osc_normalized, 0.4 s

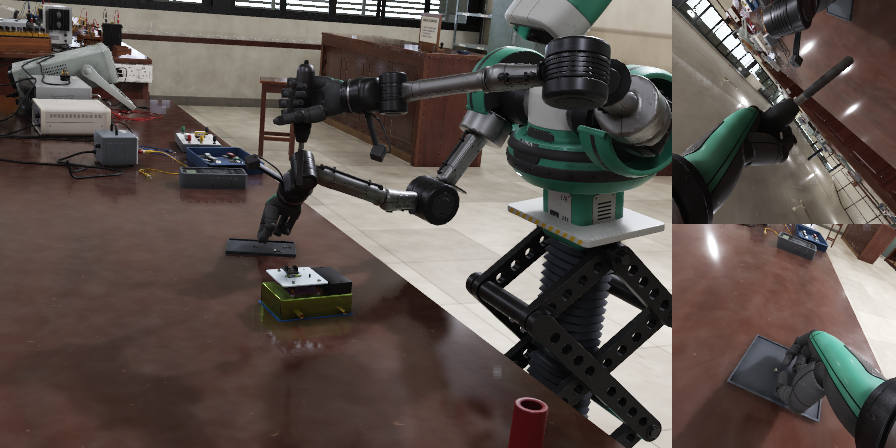R 587 -280 14, 33 -4 -94, -28 -96 -5, 1, tips 18 35 106, 19 59 108, 7 43 74, -10 40 66, -21 39 60. L 653 -47 334, 99 -8 -11, 9 98 15, 0, tips 35 -64 103, 20 -39 66, 6 -38 66, -9 -34 62, -22 -32 59. Base. Camera 1105 1400 540, -37 -89 -26, -93 36 8

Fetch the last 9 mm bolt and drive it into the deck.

[0.025, -0.005, -0.051, 0.000, 0.000, 0.000, 0.97, 0.000, 0.000, 0.000, 0.000, 0.000, 0.000, 0.000, 0.000, 0.000, 0.000, 0.000, 0.000, 0.000, 0.000, 0.000, 0.000, 0.000, 0.000, 0.000, 0.000, 0.000, 1.00, 0.000, 0.000, 0.000, 0.000, 0.000, 0.000, 0.000, 0.000, 0.000, -0.009, 0.000, 0.000, 0.000, 0.000, 0.000, 0.000, 0.000, 0.000]
